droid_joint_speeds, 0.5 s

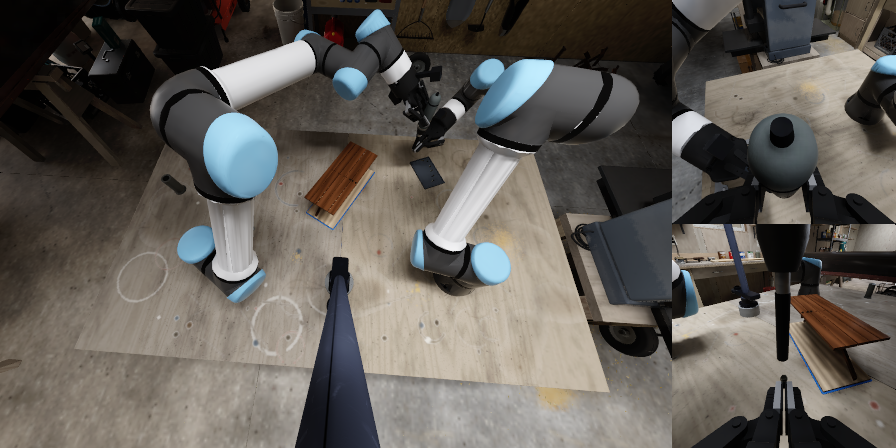R joints -13 28 91 56 61 14, 508 -266 161, -65 65 -40, 71 70 0, 2. L joints 34 26 76 118 45 -69, 483 -231 322, -24 -70 -68, -94 33 -1, 31. Camera -103 4 839, 37 3 -93, 7 -100 0

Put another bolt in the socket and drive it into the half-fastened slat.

[0.02, -0.02, 0.06, 0.04, -0.01, 0.01, 1.00, 0.00, 0.00, 0.00, 0.00, 0.00, 0.00, 0.88]
